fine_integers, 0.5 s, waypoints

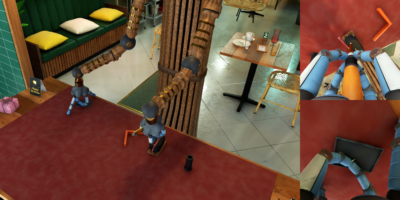R 447 -550 3, 0 0 -100, 1 100 0, 0, tips 0 -8 162, 142 0 161, 0 8 162, -138 0 164. L 620 182 205, -37 -10 -92, 31 -95 -2, 24, tips 0 25 178, 20 -1 177, -3 -19 178, -23 -3 178. Base. Camera 1623 719 1267, -70 -40 -58, -52 85 4
44685,-54988,261,178,31404,-39,0,0,-775,16218,14179,-12,16133,28,781,16196,-13818,4,16428,62004,18208,20473,30002,4907,-6056,2449,0,2499,17830,2025,-83,17674,-266,-1910,17752,-2269,-285,17760,0,0,0

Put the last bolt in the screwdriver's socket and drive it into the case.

44621,-54953,976,164,31412,-20,0,0,-732,16205,13896,-11,16298,32,562,16065,-13926,4,16332,61990,18284,20533,29993,4904,-6140,1023,100,-100,16230,-1075,-175,15575,-161,1395,15450,1428,115,15162,2,40,1
